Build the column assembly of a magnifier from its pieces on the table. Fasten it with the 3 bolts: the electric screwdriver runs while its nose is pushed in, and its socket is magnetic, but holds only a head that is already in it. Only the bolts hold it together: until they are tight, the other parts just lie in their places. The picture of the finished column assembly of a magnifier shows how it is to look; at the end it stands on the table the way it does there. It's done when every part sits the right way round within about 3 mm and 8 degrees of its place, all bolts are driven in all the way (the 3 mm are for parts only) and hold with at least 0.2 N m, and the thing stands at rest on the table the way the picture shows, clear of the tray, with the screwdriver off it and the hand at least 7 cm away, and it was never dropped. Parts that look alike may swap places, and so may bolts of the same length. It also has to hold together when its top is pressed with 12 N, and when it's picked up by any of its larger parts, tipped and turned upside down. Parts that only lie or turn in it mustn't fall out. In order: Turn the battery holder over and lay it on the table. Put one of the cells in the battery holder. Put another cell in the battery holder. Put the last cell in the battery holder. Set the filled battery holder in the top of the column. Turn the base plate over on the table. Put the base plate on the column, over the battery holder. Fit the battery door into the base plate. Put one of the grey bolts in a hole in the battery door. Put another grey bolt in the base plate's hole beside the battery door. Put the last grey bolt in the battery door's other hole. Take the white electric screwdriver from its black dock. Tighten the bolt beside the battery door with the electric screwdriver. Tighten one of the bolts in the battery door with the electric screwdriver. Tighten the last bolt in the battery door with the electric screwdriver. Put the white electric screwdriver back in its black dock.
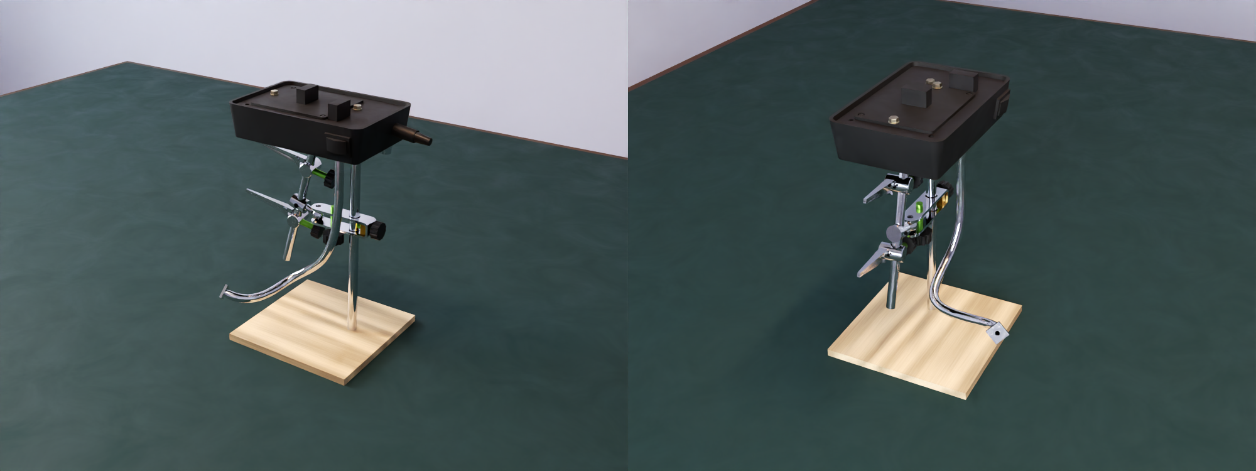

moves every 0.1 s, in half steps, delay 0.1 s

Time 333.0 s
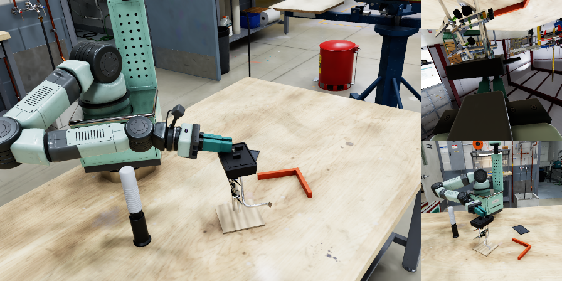C529 R499627467598521498502499600011e361607456

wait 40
R500498500
R500494500
R500486500
R500476500
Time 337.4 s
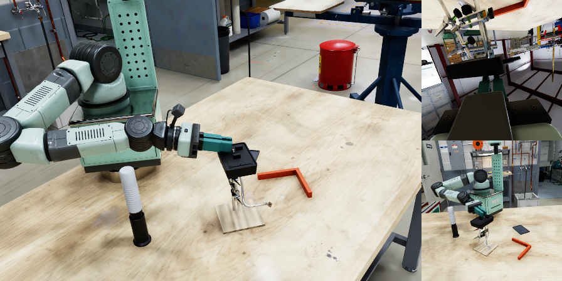C529 R499626467598521498502499600011e361606456

R500470502500498500500
R502466506500492502500
R504468512500486504505
R508476520500476508500
